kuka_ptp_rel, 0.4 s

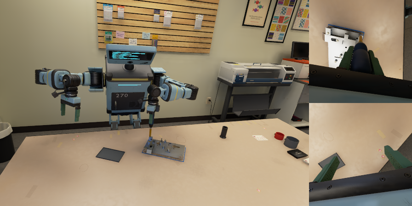R joints 145 71 -102 117 93 -97 90, 453 -382 232, 12 -12 -98, -71 -70 0, 110. L joints 117 33 -81 114 -89 97 141, 442 113 166, 0 -1 -100, -87 50 0, 34. Torso joints 370. Base. Camera 1467 -184 731, -89 27 -38, 26 96 7

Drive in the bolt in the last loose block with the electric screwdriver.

R: PTP_REL {A1 -0.03, A2 -0.08, A3 -0.02, A4 -0.11, A5 -0.01, A6 0.03, A7 -0.03}
L: PTP_REL {A1 -0.47, A2 0.07, A3 -0.30, A4 0.03, A5 -0.56, A6 -0.35, A7 -0.10}
L: GRIP(0.1)
